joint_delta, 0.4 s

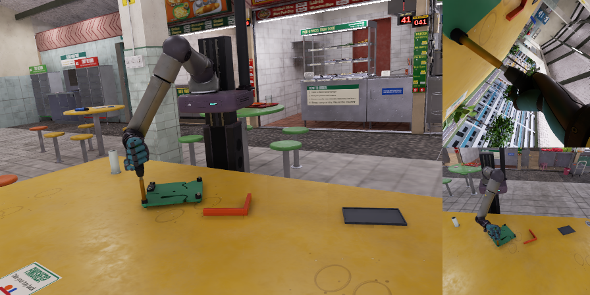R joints -14 78 -31 90 -30 -89 -56, 697 36 168, 100 2 -9, -3 100 -4, 0, tips 35 64 102, 20 39 66, 5 39 66, -10 35 61, -23 35 56. Torso joints 770. Base. Camera 1481 742 421, -88 -42 -22, -41 91 -8

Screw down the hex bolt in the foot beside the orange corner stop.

R485458492543501502496500t499500500i501506493m500506491r499509494l500506495 B500500500
